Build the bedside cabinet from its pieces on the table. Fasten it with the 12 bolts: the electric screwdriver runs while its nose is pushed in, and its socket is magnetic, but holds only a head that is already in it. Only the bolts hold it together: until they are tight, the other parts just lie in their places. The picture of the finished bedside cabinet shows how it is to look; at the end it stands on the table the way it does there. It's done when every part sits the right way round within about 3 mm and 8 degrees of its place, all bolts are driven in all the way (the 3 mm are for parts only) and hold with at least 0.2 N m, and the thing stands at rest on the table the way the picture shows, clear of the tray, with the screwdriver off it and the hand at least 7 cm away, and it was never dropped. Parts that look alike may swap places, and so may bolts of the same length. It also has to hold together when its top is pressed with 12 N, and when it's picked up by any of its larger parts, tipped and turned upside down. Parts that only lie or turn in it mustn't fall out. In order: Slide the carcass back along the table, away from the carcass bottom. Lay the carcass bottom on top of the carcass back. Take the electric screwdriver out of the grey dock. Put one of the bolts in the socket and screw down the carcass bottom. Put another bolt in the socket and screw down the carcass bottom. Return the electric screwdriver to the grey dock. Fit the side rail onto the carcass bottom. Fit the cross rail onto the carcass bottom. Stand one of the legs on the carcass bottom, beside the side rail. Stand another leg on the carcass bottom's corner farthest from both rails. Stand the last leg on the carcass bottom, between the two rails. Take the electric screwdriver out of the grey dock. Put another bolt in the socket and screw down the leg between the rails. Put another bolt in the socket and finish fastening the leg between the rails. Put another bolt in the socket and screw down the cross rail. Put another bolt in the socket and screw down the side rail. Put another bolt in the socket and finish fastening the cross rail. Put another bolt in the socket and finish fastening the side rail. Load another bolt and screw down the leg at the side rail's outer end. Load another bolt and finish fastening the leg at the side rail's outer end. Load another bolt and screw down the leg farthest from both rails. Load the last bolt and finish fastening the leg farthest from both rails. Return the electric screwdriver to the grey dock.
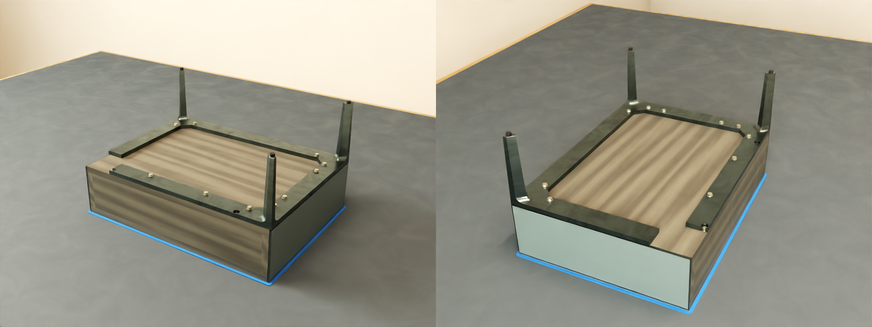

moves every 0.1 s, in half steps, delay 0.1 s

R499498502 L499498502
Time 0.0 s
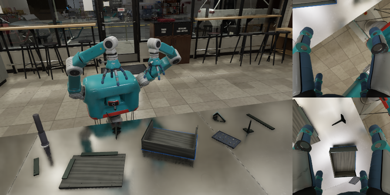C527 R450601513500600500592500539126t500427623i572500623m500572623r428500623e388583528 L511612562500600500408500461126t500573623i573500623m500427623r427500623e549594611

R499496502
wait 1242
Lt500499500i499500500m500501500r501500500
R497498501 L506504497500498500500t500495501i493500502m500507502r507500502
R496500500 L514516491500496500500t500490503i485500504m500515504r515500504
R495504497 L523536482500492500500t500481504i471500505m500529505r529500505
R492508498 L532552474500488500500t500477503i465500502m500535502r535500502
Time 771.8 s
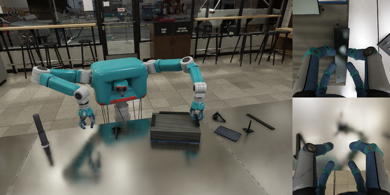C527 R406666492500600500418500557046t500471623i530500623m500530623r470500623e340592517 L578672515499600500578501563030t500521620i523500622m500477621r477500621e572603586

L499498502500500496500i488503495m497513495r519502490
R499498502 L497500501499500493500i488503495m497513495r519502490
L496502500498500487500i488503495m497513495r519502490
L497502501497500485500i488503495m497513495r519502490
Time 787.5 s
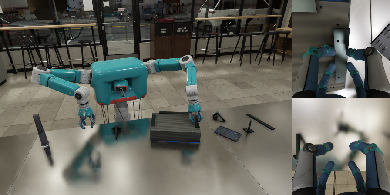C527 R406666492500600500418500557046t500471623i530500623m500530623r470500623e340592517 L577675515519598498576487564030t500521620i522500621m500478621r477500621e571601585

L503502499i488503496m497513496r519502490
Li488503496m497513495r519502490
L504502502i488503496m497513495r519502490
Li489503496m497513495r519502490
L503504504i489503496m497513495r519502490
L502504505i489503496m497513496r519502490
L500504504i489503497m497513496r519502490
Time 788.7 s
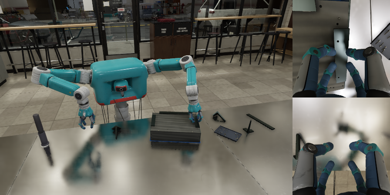C527 R406666492500600500418500557046t500471623i530500623m500530623r470500623e340592517 L577675515519598498576487564030t500521620i522500621m500478621r477500621e571601585

L501502503i489503497m497512496r519502490
Li489503497m497512496r519502490
Li489503497m497512496r519502490
Li489503497m497512496r519502490
Li489503497m497512496r519502490
Li489503497m497512496r519502490
Li489503497m497512496r519502490
Li489503497m497512496r519502490
Li489503497m497512496r519502490
Li489503497m497512496r519503490
Li489503497m497512496r519503490
Li489503497m497512496r519503490
Lt500488494i489503497m497512496r519503490
Li489503497m497512496r519503490
Lt500491495i493503498m497509497r516502491
Lt500493497i495502499m497506499r514502493
Lt500496498i497501499m498504499r508502496
Lt500499500i499500500m500501500r501500500
Lt500501500i501500500m500499500r499500500
Lt500502500i502500500m500498500r498500500
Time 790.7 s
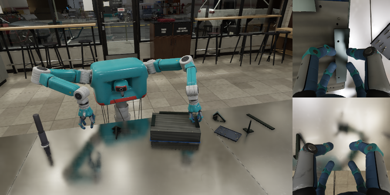C527 R406666492500600500418500557046t500471623i530500623m500530623r470500623e340592517 L577675515519598498576487564032t500523621i522500621m500477621r476500622e571601585

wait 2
Li503500501m500497501
hold
Li504500502m500496502
hold
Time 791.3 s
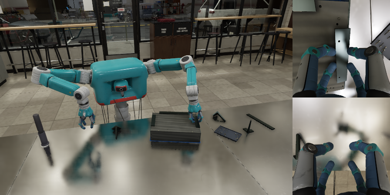C527 R406666492500600500418500557046t500471623i530500623m500530623r470500623e340592517 L577675515519598498576487564034t500524620i523500621m500477621r474500622e571601585

Lt500500499m500495502
Li505500502
hold
Li506500502m500494502
Li506500503
L499500502m500493503
L499496502t500499501i507500503
L499490502
L499486502
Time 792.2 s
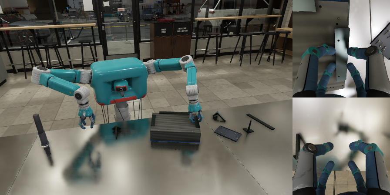C527 R406666492500600500418500557046t500471623i530500623m500530623r470500623e340592517 L577675515519598498576487564038t500524621i527500623m500473623r474500622e571600585

L500482500
L500484500t500503501i500500499m500500499r498500501
L501488494499500506500t500500502i495500500m500505500r502500501
L499494472503500524500
